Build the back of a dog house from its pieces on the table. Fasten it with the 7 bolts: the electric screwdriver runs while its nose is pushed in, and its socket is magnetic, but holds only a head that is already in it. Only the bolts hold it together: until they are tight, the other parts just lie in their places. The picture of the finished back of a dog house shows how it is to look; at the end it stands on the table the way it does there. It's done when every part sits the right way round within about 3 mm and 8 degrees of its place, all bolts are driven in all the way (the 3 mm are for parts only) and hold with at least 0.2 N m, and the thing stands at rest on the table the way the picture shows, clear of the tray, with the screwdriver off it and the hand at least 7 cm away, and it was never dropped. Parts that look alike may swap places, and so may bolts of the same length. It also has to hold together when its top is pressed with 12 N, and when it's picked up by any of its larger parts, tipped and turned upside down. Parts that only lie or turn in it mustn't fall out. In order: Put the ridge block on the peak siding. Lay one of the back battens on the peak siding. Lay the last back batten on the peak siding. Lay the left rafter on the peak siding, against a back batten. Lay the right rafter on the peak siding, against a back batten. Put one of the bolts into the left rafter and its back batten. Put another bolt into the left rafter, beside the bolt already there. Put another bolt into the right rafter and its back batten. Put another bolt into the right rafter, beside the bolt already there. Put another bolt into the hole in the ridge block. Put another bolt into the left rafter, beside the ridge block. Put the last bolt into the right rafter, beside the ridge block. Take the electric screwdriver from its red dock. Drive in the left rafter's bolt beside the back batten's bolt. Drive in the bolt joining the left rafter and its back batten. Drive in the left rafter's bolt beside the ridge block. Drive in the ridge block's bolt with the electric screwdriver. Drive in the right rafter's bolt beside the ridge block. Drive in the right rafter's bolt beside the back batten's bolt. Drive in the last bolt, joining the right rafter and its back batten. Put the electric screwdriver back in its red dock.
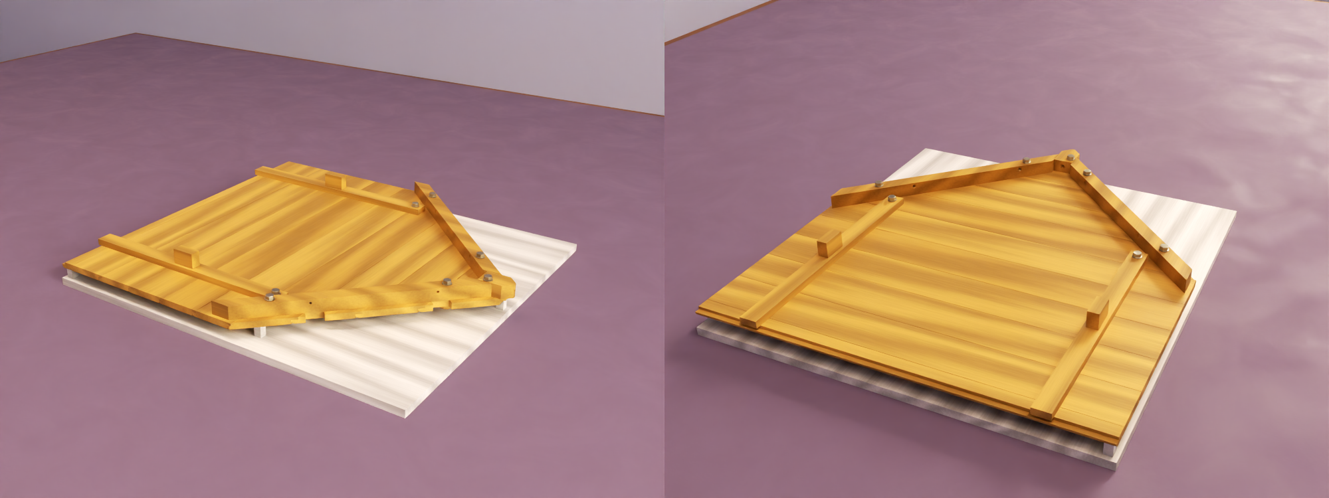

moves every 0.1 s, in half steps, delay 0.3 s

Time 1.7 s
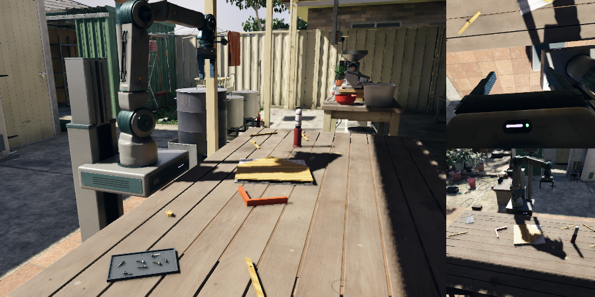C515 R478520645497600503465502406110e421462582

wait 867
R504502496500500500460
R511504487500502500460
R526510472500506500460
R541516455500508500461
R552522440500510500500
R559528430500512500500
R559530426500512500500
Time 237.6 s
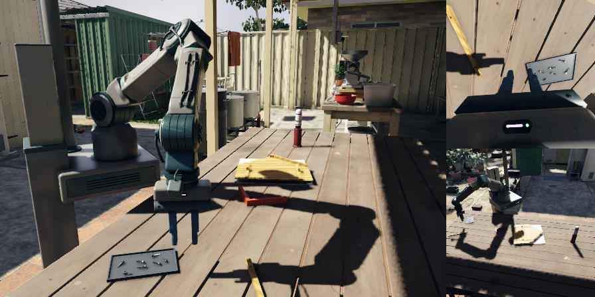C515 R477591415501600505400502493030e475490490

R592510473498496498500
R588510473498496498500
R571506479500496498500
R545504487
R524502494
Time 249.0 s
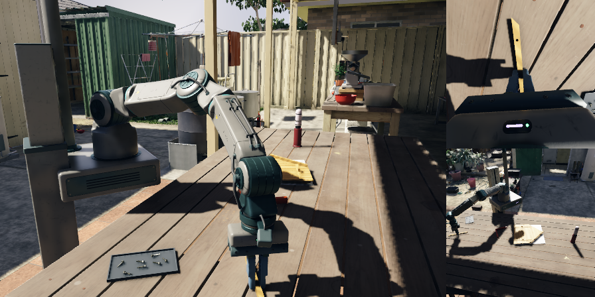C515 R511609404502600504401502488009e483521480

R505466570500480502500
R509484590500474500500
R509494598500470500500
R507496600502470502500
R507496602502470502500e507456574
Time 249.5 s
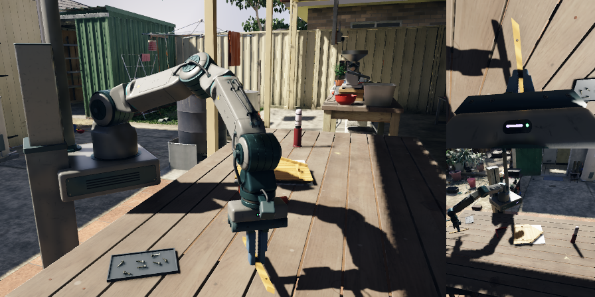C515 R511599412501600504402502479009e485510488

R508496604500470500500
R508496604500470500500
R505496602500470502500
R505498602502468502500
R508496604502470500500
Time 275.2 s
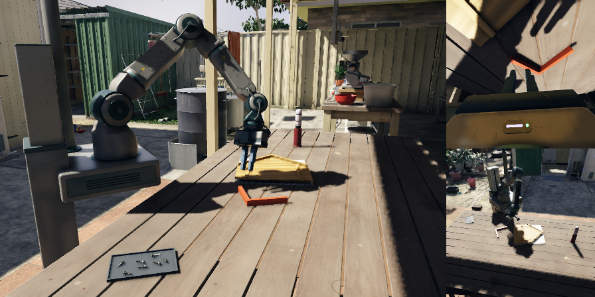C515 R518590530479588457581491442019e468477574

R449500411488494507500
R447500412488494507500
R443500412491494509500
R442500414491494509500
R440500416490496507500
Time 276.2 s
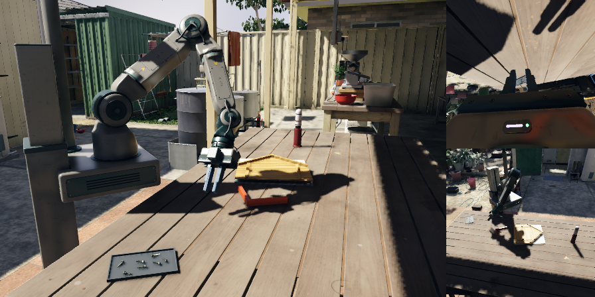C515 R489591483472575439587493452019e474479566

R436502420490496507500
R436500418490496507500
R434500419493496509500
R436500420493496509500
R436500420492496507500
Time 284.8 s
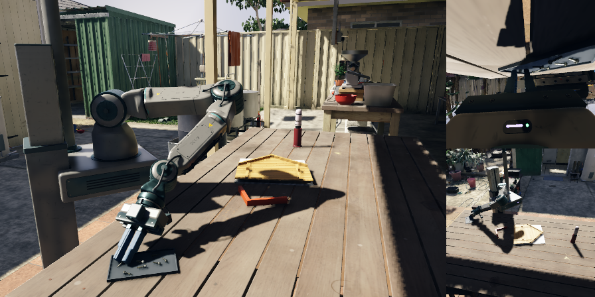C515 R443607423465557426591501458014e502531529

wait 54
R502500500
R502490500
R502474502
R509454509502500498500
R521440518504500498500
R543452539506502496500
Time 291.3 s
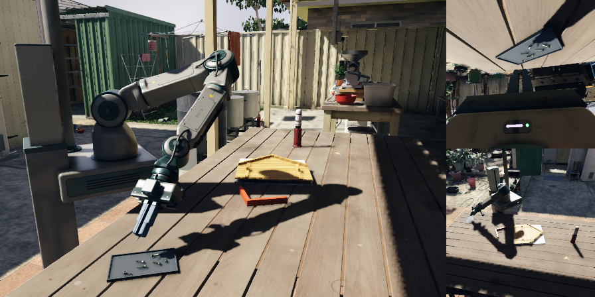C515 R454595432468562429591498458006e497508536

R583498568511504489500
R583498570511502489500
R581500570511502487500
R581500568513502487500
R581500570513504489500
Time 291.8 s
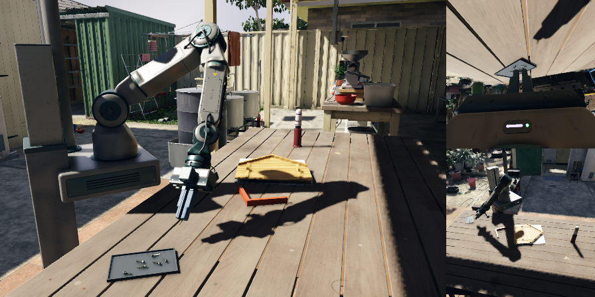C515 R476594450473572436589494455006e487488544

R581500570511504489500
R581500568511502489500
R581498568513502489500
R581498568513504489500e492492505
R579498570513504489500
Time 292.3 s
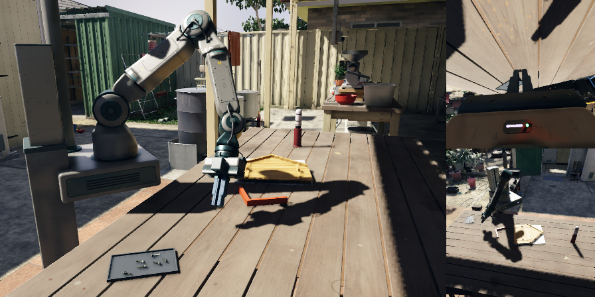C515 R498593469479581445587489452006e479478547

R580500574513504489500
R577500573513504489500
R576500575515504487500
R576498579515504487500
R574496581515504487500
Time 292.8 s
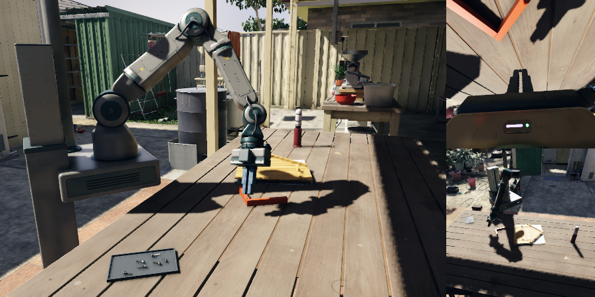C515 R519593487486588455584486447006e477476548

R572500581515504487500
R570500583517504487500
R568498585519504487500
R566496585519506487500
R565498588519506487500
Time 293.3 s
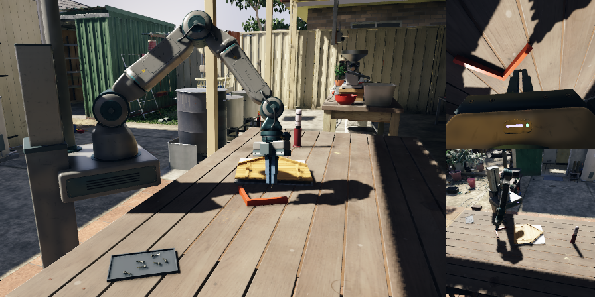C515 R539592508495595468580484442006e479477549

R559498592521506484500
R555496596523506484500
R549496599525506484500e503508510
R543498601525506484500
R536496606527508482500
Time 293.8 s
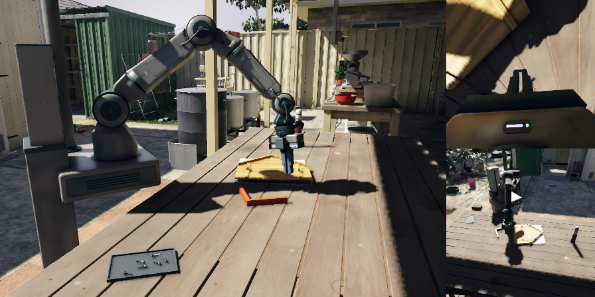C515 R555592531507599485575485435006e481480550

R530494608529508482500
R526494608529508484500
R526494608529508484500
R526496606529506484500
R523500599529506484500
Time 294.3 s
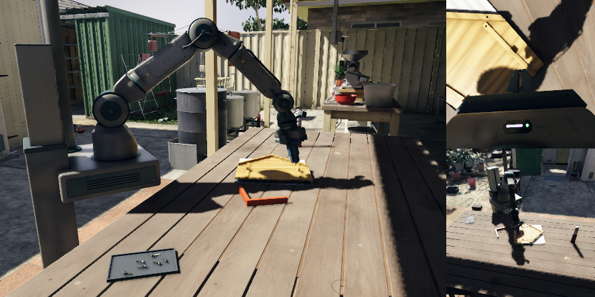C515 R565591558522597508568491427006e481482552

R518516577523506488500
R512532551516504493500
R506538528
R501534510504500498500
R498520502
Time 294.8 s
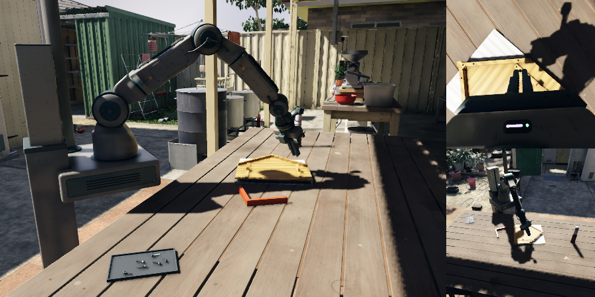C515 R571594582534590528563500422006e484485551

R500508498
hold
hold
hold
hold
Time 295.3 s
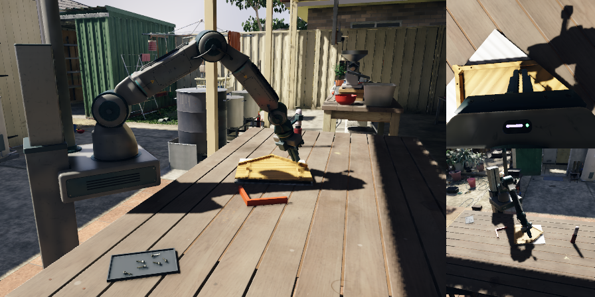C515 R572600585536588530563502422006e488490549

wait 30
R500502500
R500504502
R498506502
R498506502
hold
R500504500
R500506500
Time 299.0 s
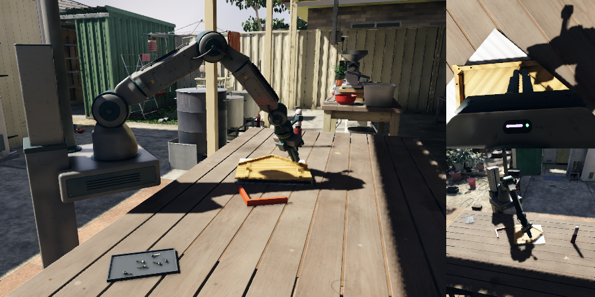C515 R571600585536588530563502422006e488491549

R500508500
R500508500
R500506500
hold
hold
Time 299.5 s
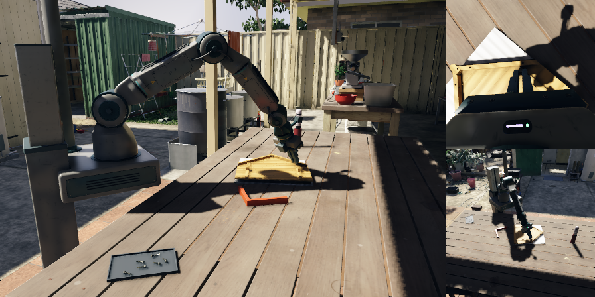C515 R571602585536588530563502422006e488492549

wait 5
R500500500500500500514
R500500500500500500510
hold
hold
hold
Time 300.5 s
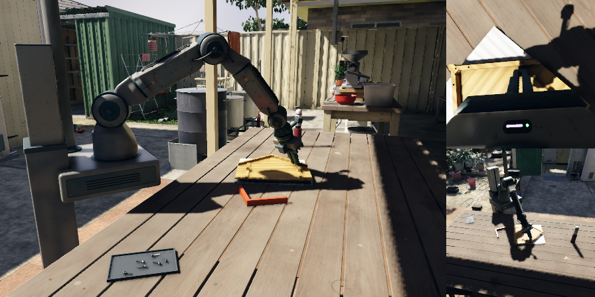C515 R571603585536588530563502422006e489492549

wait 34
R500496500
R500488500
R500484500498502502500
R500484500497506508500
R502488502495510518500
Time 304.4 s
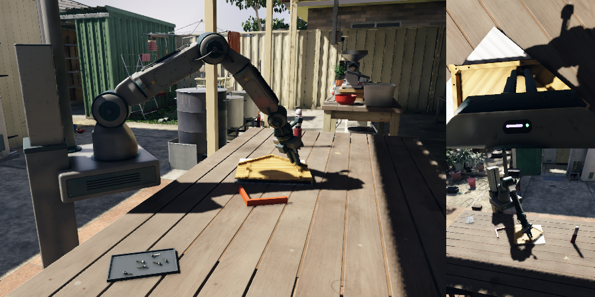C515 R571602585536588530563502422016e489492549

R504494502490518527500
R504498502485526535500
R502500504481532540500
R504500500479532538500
R504500500478528534500
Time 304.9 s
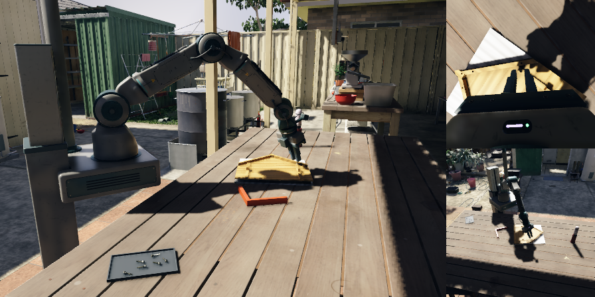C515 R572599585524594522553506416016e487492559

R502500500482522525500
R500502500487514517500
R500500500493508509500
R500500498
R500500500500502500500
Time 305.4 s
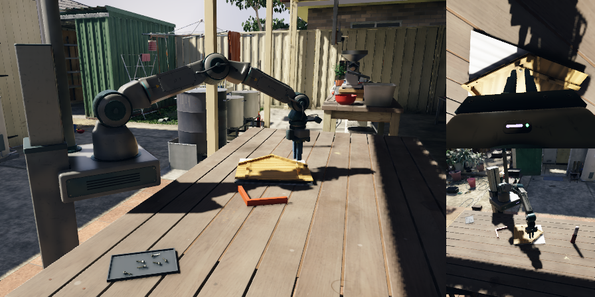C515 R572598586498600503529503404016e490510572

hold
hold
hold
hold
hold
hold
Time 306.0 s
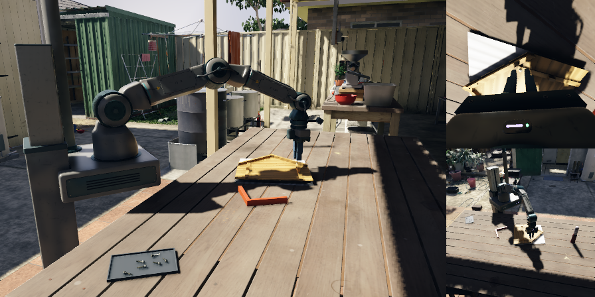C515 R572598586496600501526502404016e491514572

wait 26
R498502500
R498508500
R498512500500502500500
R500514500
R500512502
R500508502
R498504502
R498502500
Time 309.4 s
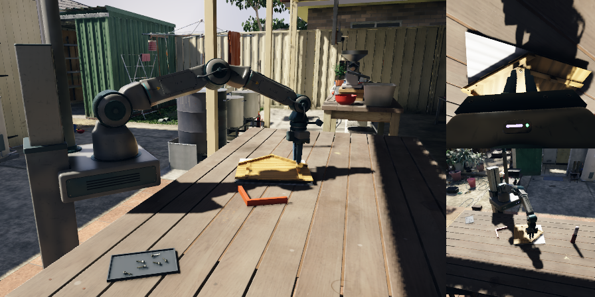C515 R572600586496600501525502403016e491515573

R500500500500500500484
hold
hold
hold
hold
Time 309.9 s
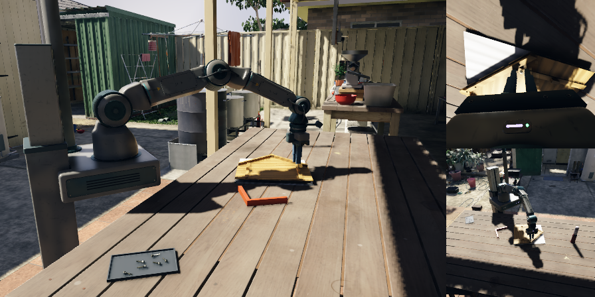C515 R572602587496600501525502403013e491515573

R500502500
hold
R502502500
R502502498
hold
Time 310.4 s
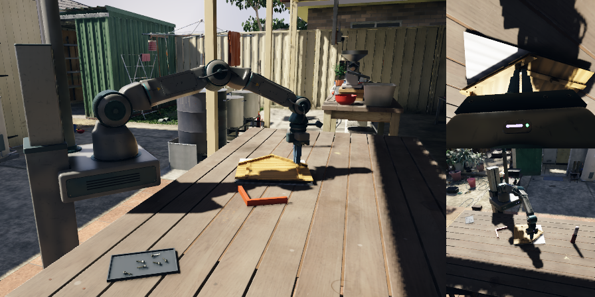C515 R572602587496600501525502403005e491516573

hold
R500502498
hold
R500502500
hold
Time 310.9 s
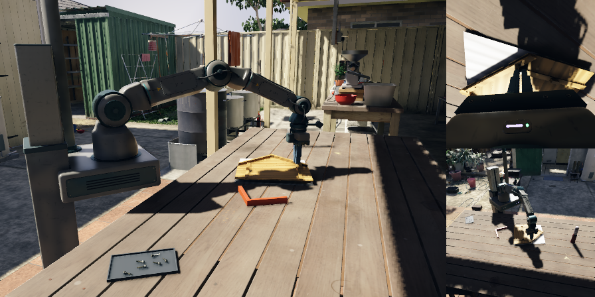C515 R572602586496600501525502403005e491516573

hold
hold
hold
R500502500500500500514
hold
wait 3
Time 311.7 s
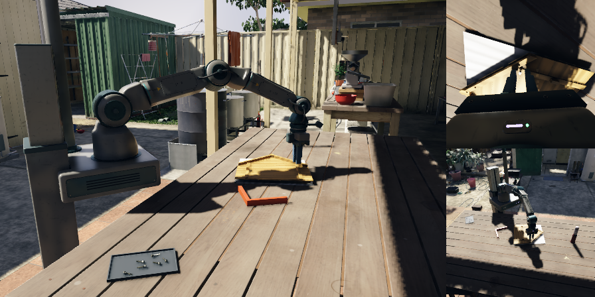C515 R572602586496600501525502403019e491516573

hold
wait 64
R500494500
R500488500
R500476500
R500466500
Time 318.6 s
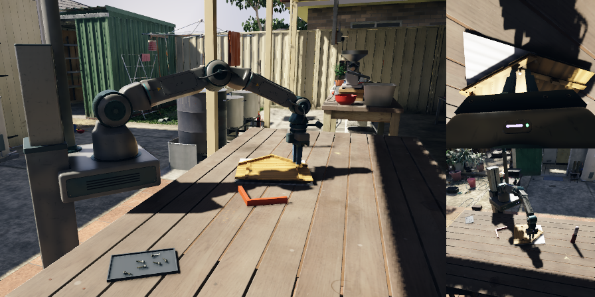C515 R572602586496600501525502403019e491516573

R500466500
R500476500
R500486500
hold
hold
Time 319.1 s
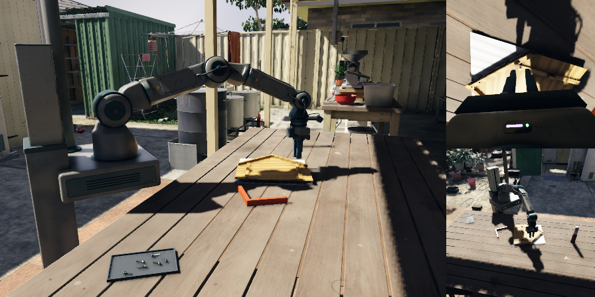C515 R572596587496600501525502403019e490512572

hold
hold
B500500499
R502500494 B503500492
R508500475500504500500 B507500479
R518502449500508500500 B512500463
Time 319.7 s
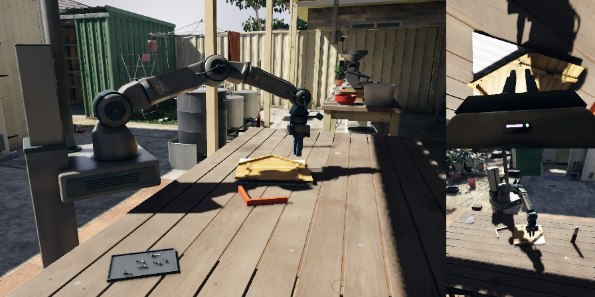C515 R572594587496600501525502403019e490511572

R523502426500512500500 B516499449
R520500420500512500500 B520499438
R513500429500512500500 B523499432
R506500445502508500500 B524498428
R501500462500506500500 B525498425
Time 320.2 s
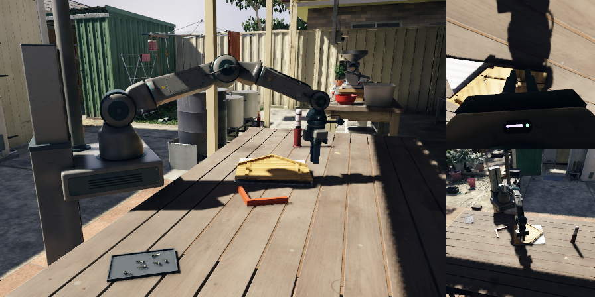C515 R585594556496600501507501400019e500512560

R498498474500504500500 B524498427
R500500496 B522498434
R501500518500498500500 B520499442
R507500538500494500500 B516499453
R512500553500490500500 B512499466
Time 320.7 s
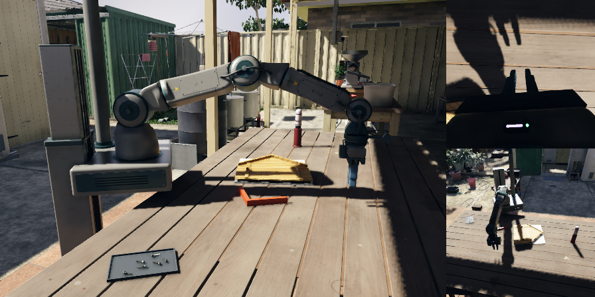C515 R595594497497600503475502403019e516512529

R513498565500490500500 B507500479
R516498575500488500500
R518498575500488500500
R512498557498492500500
R506500534500496500500e504500526
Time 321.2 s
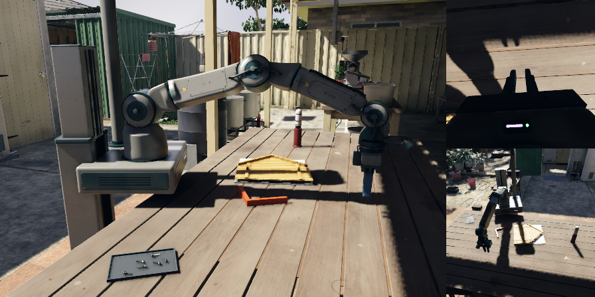C515 R599594485497600504468502405019e523512517

R503500514500498500500
R500500504
hold
hold
hold
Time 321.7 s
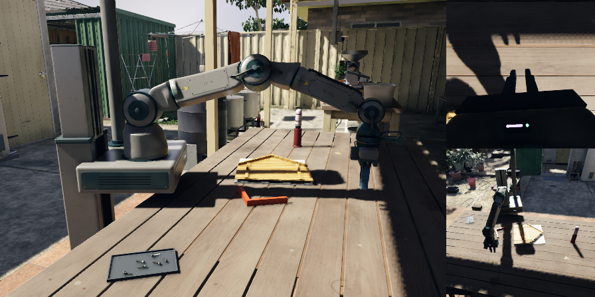C515 R602594496496600503474502404019e524512525

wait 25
R498498500500500500504
R496492498
R487486493500498502497
R466492480498498506500
R446500470499496510500
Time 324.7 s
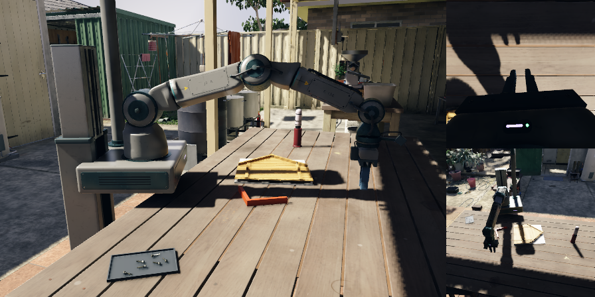C515 R601594496496600503473502404023e524511525

R427502459499494514500
R414502452499494516500
R408500449499494518500
R408500449499494518500
R410502450499494518500
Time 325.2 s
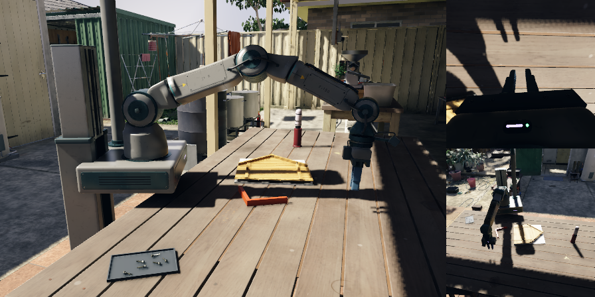C515 R591592490490599502477499403020e521504524

R408502451499494518500
R408500451499494518500
R408498451499494518500
R408498451499494518500e487482489
R408498451501494518500
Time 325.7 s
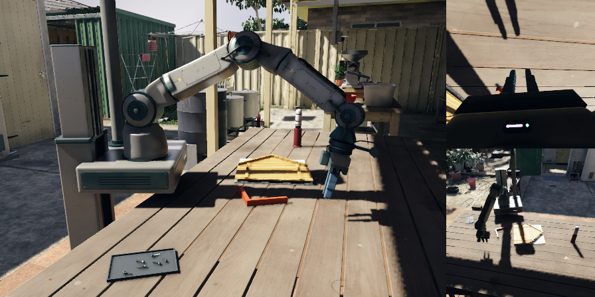C515 R567593477474597501482496402020e516494520

R408500451501494518500
R408500449499494516500
R408498449499494516500
R410498450501494518500
R410498450501494518500
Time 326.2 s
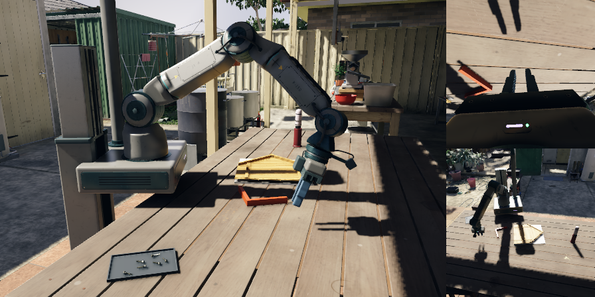C515 R543593464459591499489494401020e512489516

R410500450501494518500
R410500452501494518500e499504480
R410500450501494518500
R408500451501496518500
R408500451501496516500
